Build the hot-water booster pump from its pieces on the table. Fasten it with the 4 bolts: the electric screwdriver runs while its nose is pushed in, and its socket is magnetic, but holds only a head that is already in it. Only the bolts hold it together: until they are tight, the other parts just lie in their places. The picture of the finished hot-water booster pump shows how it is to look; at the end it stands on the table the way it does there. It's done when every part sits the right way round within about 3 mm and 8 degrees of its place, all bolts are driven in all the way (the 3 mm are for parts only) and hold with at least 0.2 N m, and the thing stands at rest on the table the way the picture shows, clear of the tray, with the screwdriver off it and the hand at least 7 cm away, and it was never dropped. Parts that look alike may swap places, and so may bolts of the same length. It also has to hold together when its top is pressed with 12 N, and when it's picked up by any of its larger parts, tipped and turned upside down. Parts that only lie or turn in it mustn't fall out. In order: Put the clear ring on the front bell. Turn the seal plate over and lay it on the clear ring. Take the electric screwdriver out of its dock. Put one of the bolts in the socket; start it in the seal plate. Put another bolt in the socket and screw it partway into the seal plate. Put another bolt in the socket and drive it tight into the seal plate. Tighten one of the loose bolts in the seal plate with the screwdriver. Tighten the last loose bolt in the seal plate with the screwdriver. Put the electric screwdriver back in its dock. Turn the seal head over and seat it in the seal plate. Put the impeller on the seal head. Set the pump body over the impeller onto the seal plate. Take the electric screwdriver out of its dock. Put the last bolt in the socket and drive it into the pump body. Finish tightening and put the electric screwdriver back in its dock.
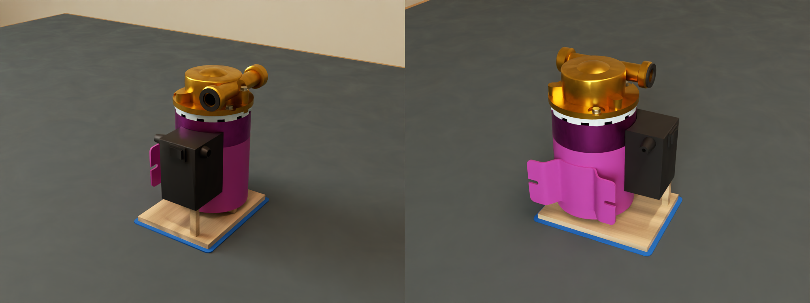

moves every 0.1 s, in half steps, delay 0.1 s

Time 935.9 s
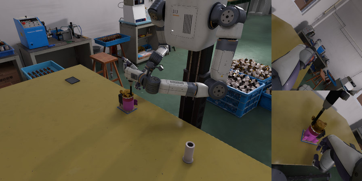C530 R504656519500600500407500462004t517533606i518561607m506543574r490540566l479539559e553611608 L489605506496489599600507505000t567406580i522452582m505455580r489460576l471452576e596623461

hold
Lr500500495
hold
hold
Lm500500495
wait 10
L501500502
L501502502
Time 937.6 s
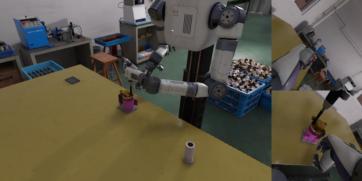C530 R504656519500600500407500462004t517533606i518561607m506543574r490540566l479539559e553611608 L489605506496489599600507505000t567406580i522453582m505456580r489461576l471452576e596623461

L500504500
Ll500501499
L500502500
hold
hold
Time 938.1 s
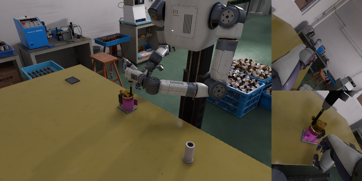C530 R504656519500600500407500462004t517533606i518561607m506543574r490540566l479539559e553611608 L489606506496489599600507505000t567406580i522453582m505456580r489461576l471453576e596623461

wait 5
L502502499
L502506499
L502510499
hold
hold
L500506500
L502508499
